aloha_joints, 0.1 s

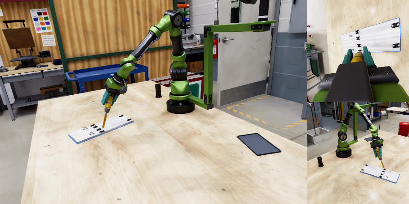R joints -60 18 -52 121 -32 28 107, 431 16 144, 48 -31 -82, -87 -25 -42, 33. Camera 621 1013 473, -38 -86 -33, -90 43 -8
[-1.049, 0.317, -0.901, 2.111, -0.567, 0.494, 1.861, 0.36]

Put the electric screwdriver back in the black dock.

[-1.049, 0.313, -0.903, 2.111, -0.570, 0.498, 1.860, 0.00]
